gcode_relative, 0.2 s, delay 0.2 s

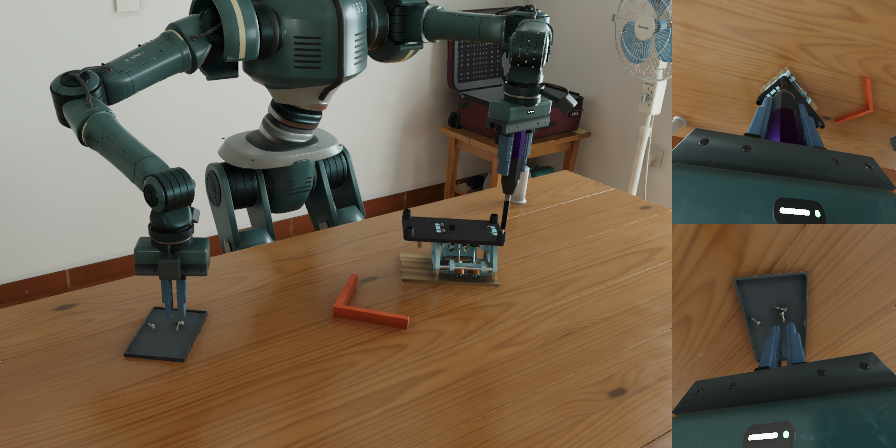R 407 -483 45, 0 0 -100, 52 85 0, 8. L 548 110 237, 0 0 -100, 1 -100 0, 32. Base. Camera 1435 -905 688, -74 53 -40, 57 82 4

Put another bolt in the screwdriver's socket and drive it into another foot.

T1 G91 G1 X0.0 Y0.0 Z0.0 A0.0 B0.0 C0.0 S9.2
T2 G91 G1 X-0.1 Y0.1 Z-0.3 A0.0 B0.0 C0.0 S0.2
